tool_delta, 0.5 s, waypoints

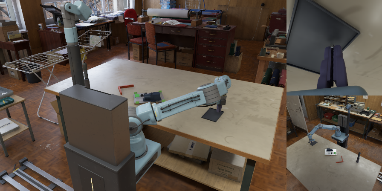R 477 753 1293, 0 100 0, 99 0 15, 2. Base. Camera 1543, -1 44 90, 100 2 0

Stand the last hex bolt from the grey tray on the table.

R499495500500500460499 B500500500
